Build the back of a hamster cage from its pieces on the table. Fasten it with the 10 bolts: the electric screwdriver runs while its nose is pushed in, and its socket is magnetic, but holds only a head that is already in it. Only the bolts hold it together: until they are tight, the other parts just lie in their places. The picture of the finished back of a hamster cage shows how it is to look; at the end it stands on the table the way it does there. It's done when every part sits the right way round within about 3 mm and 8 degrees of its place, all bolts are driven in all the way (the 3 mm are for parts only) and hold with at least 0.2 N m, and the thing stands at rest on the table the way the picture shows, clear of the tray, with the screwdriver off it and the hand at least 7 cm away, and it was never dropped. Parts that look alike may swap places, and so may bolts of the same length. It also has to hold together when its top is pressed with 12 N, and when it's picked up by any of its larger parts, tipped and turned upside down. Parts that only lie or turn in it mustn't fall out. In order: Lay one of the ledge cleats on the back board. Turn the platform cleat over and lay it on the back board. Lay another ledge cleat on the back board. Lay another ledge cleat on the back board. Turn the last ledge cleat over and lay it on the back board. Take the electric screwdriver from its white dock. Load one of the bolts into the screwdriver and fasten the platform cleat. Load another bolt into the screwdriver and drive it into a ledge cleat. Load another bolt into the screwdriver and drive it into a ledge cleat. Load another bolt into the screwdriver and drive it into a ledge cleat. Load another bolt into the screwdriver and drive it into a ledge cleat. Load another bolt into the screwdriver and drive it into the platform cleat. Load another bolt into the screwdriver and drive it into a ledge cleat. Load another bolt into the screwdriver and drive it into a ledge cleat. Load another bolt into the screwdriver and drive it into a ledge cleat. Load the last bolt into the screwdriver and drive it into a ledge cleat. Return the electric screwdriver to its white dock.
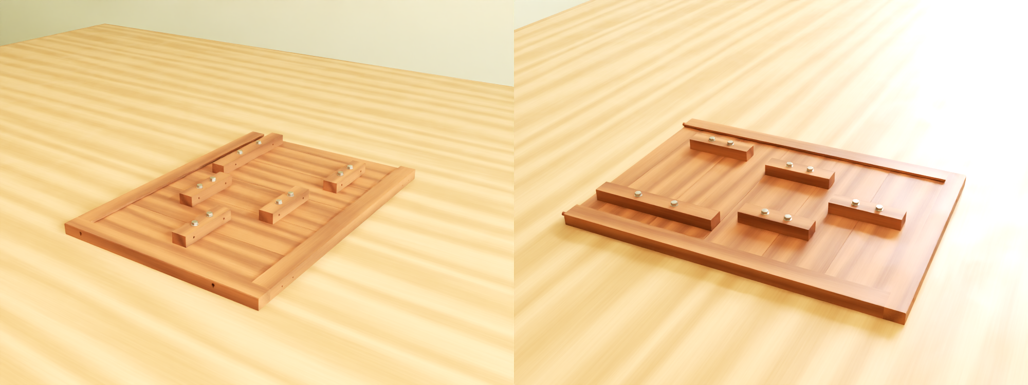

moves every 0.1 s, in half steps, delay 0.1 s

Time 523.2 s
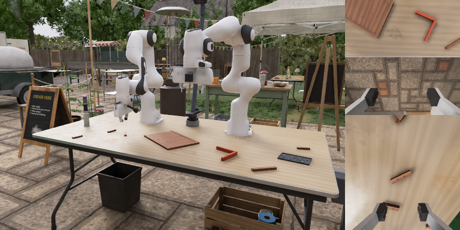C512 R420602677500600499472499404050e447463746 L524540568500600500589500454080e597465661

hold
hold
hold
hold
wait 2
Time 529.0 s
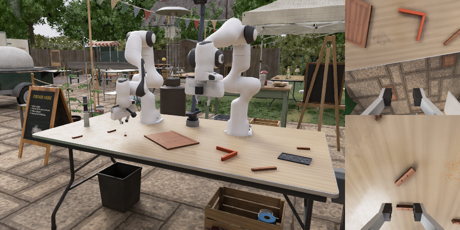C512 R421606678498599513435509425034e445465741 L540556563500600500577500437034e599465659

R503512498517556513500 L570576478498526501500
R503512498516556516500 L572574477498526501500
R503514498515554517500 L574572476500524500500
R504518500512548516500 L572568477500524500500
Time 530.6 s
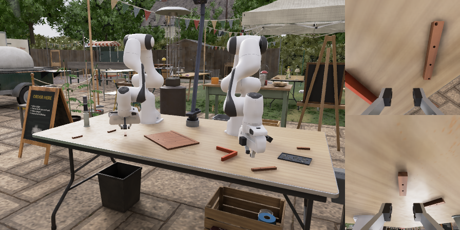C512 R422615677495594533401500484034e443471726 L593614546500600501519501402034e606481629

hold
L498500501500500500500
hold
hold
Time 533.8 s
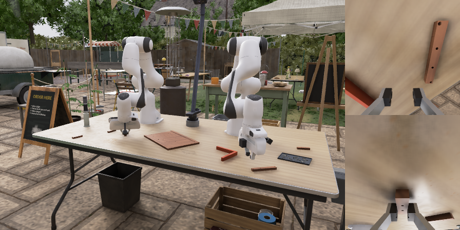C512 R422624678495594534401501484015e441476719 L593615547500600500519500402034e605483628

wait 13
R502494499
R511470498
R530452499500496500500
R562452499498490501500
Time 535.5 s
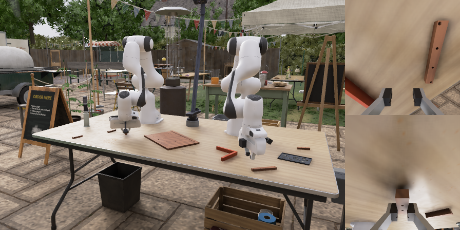C512 R425619678495594533401500483015e443473724 L593615547500600500519500402034e605483628

R591466498500486500500
R608476495500484500500
R610482494502486499500 L500500500
R612486493502486499500
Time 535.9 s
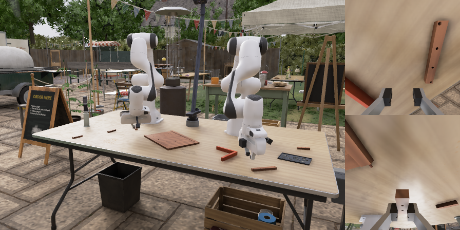C512 R443614678491594532404500474015e449469729 L593615547500600500519500402034e605483628

R612490493500484500500
R610494494500484500500
R610496494499484498500
R613498495501484497500
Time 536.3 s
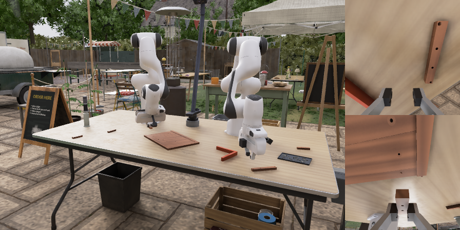C512 R469611676487594531408499462015e458469730 L594615547500600500519500402034e605483628

R613500495502484499500
R609504497502486499500
R597508497500486500500
R575518498500490500500
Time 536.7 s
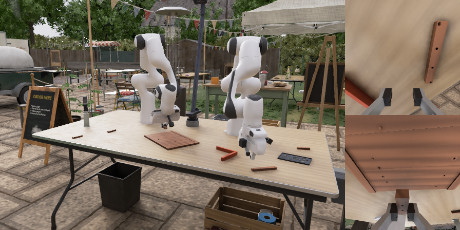C512 R489612676484594530412500453015e463471727 L594615547500600500519500402034e605483628

R552528498499494498500
R525534499499496498500
R506532499
hold
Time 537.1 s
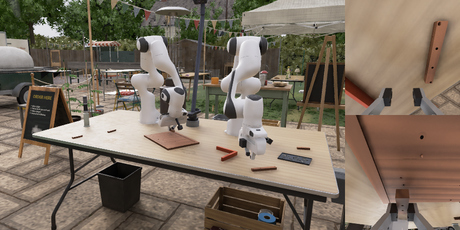C512 R499618676482594529414500449015e467475721 L594615547500600500519500402034e605483628

R499506498
hold
hold
hold
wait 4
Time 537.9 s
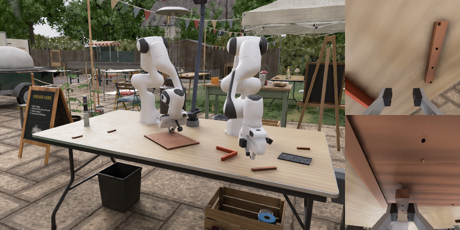C512 R499619675483594529414500449015e468476719 L594615547500600500519500402034e605483628

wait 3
R498504501
R498508501
R500510500
R502510499
R500508500
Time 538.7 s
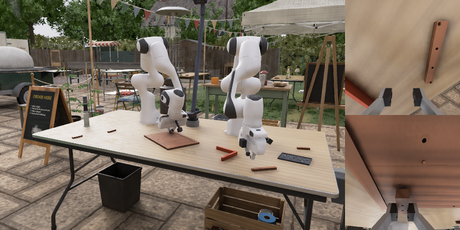C512 R498620675483594529414500449015e468477718 L594615547500600500519500402034e605483628

R500506500
R500504500
hold
R500502500
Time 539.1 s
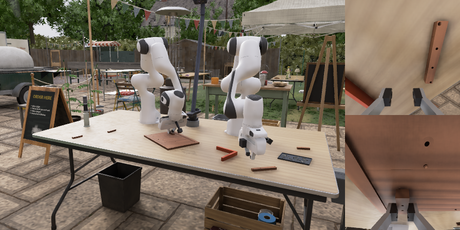C512 R498622675483594529414500449015e468478717 L594615547500600500519500402034e605483628

R500504500
hold
hold
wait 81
R500502500500500500515 L501490495501500495500
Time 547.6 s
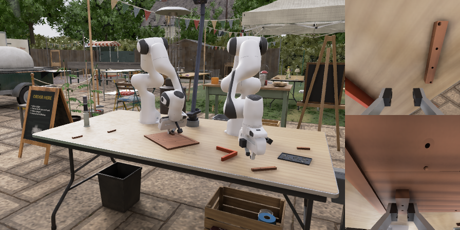C512 R498622675483594529414500449015e468478717 L594615547500600500519500402034e605483628

R500502500500500500511 L505470488502500487500
L508462474505500472500
L516478456509500451500
R502486499 L517500446511502440500
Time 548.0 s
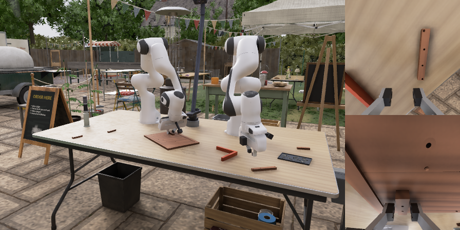C512 R498623675482594529414500449026e468478716 L595610543514599503519500402034e602482629

R501460497500500496500 L517512446510502441500
R503440485497494483504 L513518458506500455500
R504432463495484464500 L504528479504500475500
R503436450491478449500 L503526494
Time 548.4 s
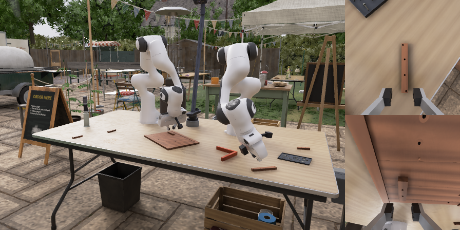C512 R499614673490596527416506446030e466474721 L598612533547588509519501402034e590493622

R502446439488476444500
R500454440484474445500
R498454441481476444500e472492512
R497450444478476443500
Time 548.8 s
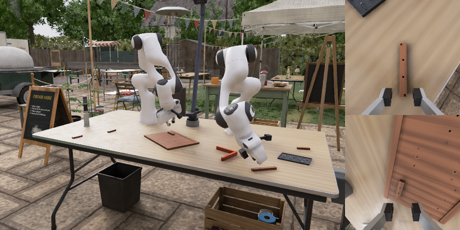C512 R500603662523595520436530429030e458470727 L598615533549587510518500402034e589496620

R492448447476478442500 L500500500499500498500
R485450451472480444500
R477450456471480445500
R470450460469482446500
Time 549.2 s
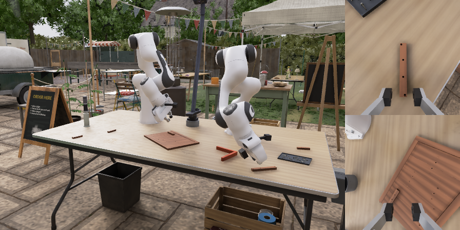C512 R498592651557582511464536414030e452469729 L598615533550586509518500402034e588496621

R463448464467484447500
R459446466464486447500
R456446468464488447500
R457450470465490451500
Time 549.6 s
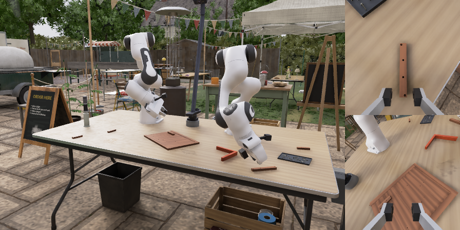C512 R490581643582557502487522403030e444470729 L598615533550586509518500402034e588496621

R460456475468492456500
R467464480474494464500
R474476487482498473500
R486488492490500483500
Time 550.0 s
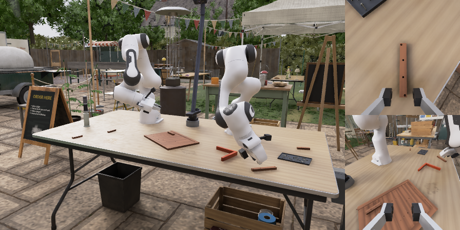C512 R482572638595530497496502400030e433474726 L598615533550586509518500402034e588496621

R494496497
hold
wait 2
R500500500
hold
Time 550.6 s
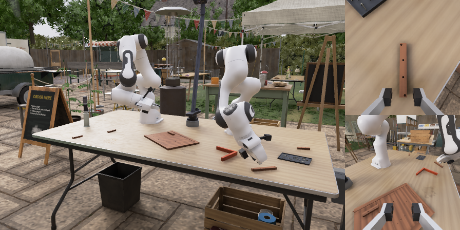C512 R482572638596526496496501400030e432474726 L598615533550586509518500402034e588496621

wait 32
L500506500
L499520498
L499530498
L499530498
L498524497
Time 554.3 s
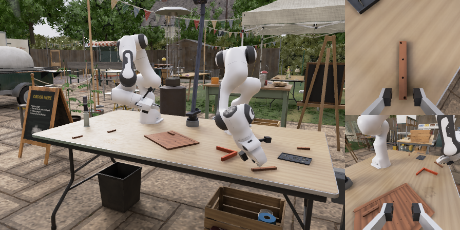C512 R482572638596526496496501400030e432474726 L598618533550586509518500402034e588499619

L499522498
L500520500
L500512500
L498506501
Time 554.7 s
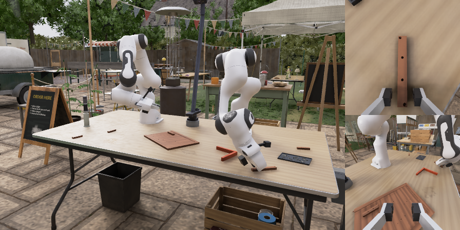C512 R482572638596526496496501400030e432474726 L598623532550586509519500402034e587502617

hold
hold
L500500500500500500466
hold
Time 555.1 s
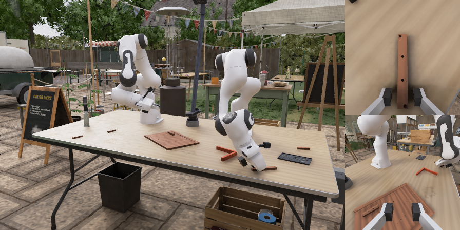C512 R482572638596526496496501400030e432474726 L598624532550586509518500402034e587502617

hold
hold
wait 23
L500496500
R501500502499508503500 L496474505502502503500
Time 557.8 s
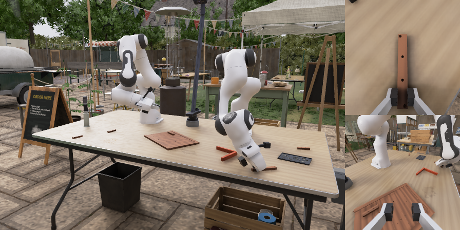C512 R482572638596526496496501400030e432474726 L598624532550586509518500402014e587502617

R502500503500516504500 L488452511502502508500
R503498505500524504500 L466440533507504519500
R502498508499530503500 L446448562515506530500
R502498511499532503500 L429454573517508537500
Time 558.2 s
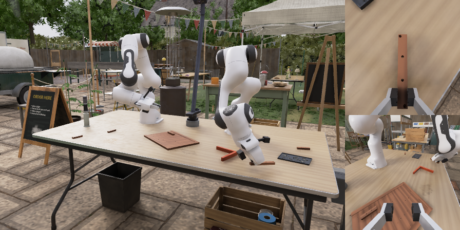C512 R482571638594528484483500401030e437470731 L593615538541590511515505401014e591491624

R502498511500534500500 L426458575516508539500
R501498509499530498500 L424462576517508541500
R502498508498524497500 L424462576517508541500
R500498504498518497500 L423462579515508542500
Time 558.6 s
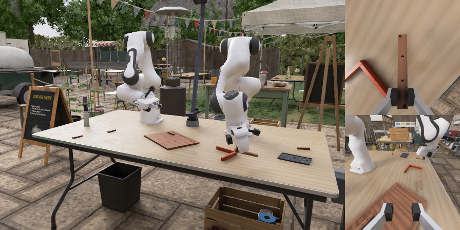C512 R482571641588528463461500408030e444466738 L577606553516597519505519402014e597480633

R500498504499512498500 L423460579513508543500
L425458578513508543500
L426458575512508541500
L424458576511508542500
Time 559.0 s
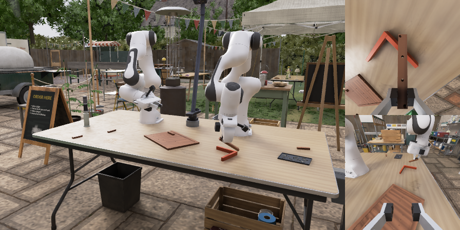C512 R482571641586526456454500411030e446465739 L561598570489596527492526404014e601472643

L423460579511508542500
L425460578509508543500
L428460579509508543500
L430458578509508543500
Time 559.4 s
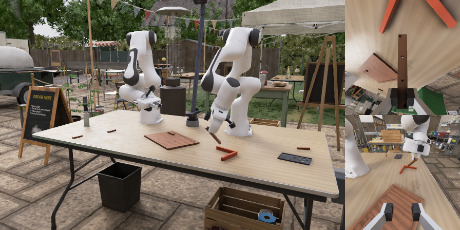C512 R482571641586526456455500411030e446465739 L545589586463586534477527406014e602467652

L430456578507508544500
L429456576507506544500
L426456575507506544500
L424456576506506545500
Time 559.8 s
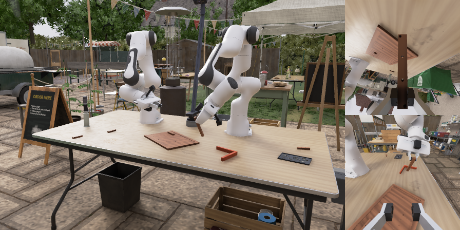C512 R482571641586526456455500411030e446465739 L530580602441570540465522409014e602465661

L424454576504506546500
L426452575503504545500
L426452575505502544500
L423456575505502544500
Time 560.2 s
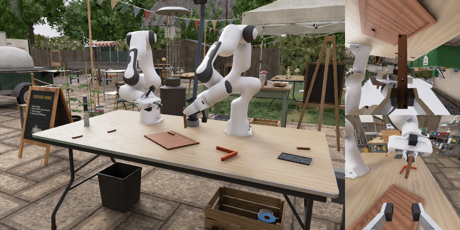C512 R482571641586526456455500411030e446465739 L515571618423548543456510411014e601463668

L421462571503502540500
L423472563503500529500
L429482553503500517500
L445492537501500509500
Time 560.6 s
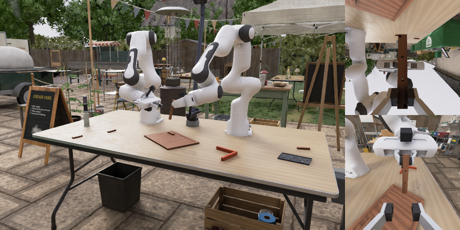C512 R482571641586527456455500411030e446465739 L498564632415528544454501411014e598463669

L462498522
L480500509
hold
hold
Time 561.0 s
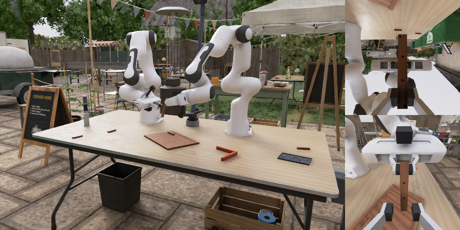C512 R482571641586527456455500411030e446465739 L492563636414526544454499411014e597464668

hold
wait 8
R505502497
R516504488
R524504481
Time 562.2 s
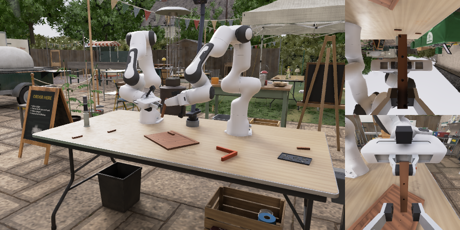C512 R483571640586526456455500411030e446466738 L492563636414526544454499411014e597464668

R525506483
R522506487
R518506487
R513504490
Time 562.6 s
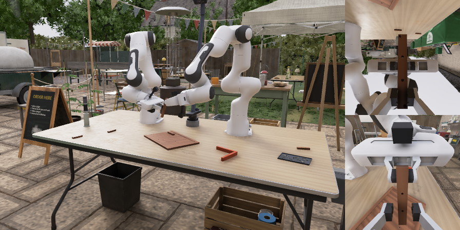C512 R488572637586526456455500411030e444467736 L492563636414526544454499411014e597464668

R509504495
R505502497
hold
hold
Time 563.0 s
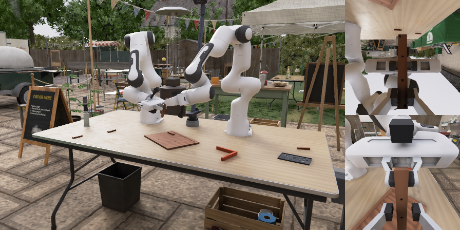C512 R490573636586527456455500411030e444468734 L492563636414526544454499411014e597464668

R500498500500500500470
hold
R500500500
hold
hold
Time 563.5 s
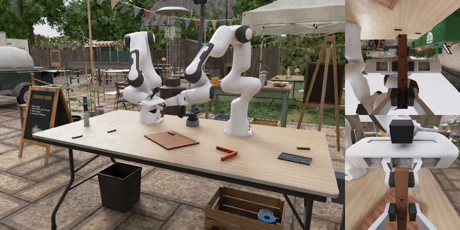C512 R490573636586526456455500411015e444468734 L492563635414526544454499411014e597464668

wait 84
L501498502500500500515
L501498502500500500514
hold
L500500500
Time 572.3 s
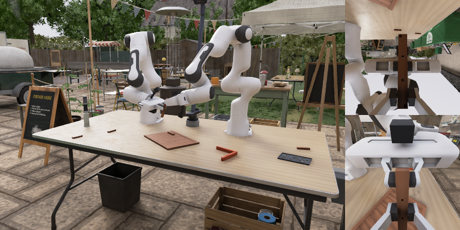C512 R490573636586527456455499411015e444468734 L492563636414526544454499411024e597464668

hold
hold
L510500494
L531496482502500499500
R489498504503500501500 L556494465502500496522
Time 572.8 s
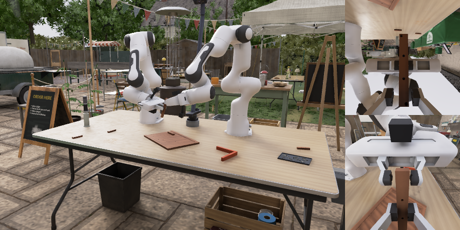C512 R490573636586526456455500411015e444468734 L493563635414526544454499411028e597464668

R465496516506502503500 L577496453506498490500
R441500518515504514500 L588506444509496483500
R428516512529506527500 L586514441512494477500
R429526504542508536500 L584522437513492471500
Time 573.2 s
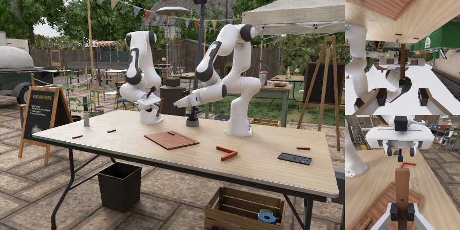C512 R481573639583536457453504412015e446466738 L509563625415531543457508410050e601462672

R440526507546512543500 L586522436513490471500
R458518515545514546500 L588522437512488472500
R471512522543516547500 L589522439511488471500
R478516526541518546500 L590520443512488470500
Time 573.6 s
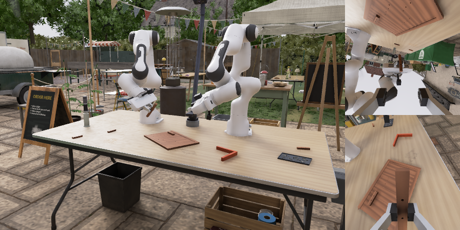C512 R468578642561573469440517422015e453463744 L530568611420545540469526409050e605462670

R487524529539520547500 L596520446512486470500
R493538532534520547500 L596520454511486471500
R503556533529518541500 L589518462510486473500
R510572533524516537500 L584518470510486473500
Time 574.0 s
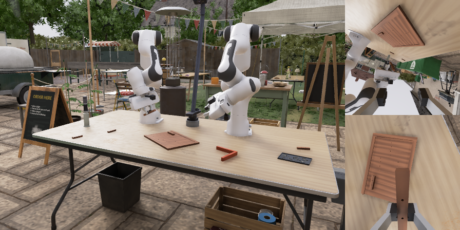C512 R466585648530594484424513436015e455463745 L550572602427557537485539409050e608462669

R518584531521514532500 L590522471509486472500
R527590531516512528500 L599526471511484471500
R526594529513512522500 L604526472511480471500
R521590525511510519500 L607526473508478470500
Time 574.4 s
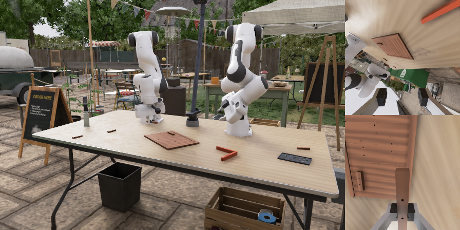C512 R470603655508600494416504446015e449468731 L570577596435568533505548412050e611462668

R513576518508506514500 L607524477508478470500
R508562514505502509500 L607524482508478470500
R504546507502502503500 L607524484506478471500
R501536506 L604524484506478471500
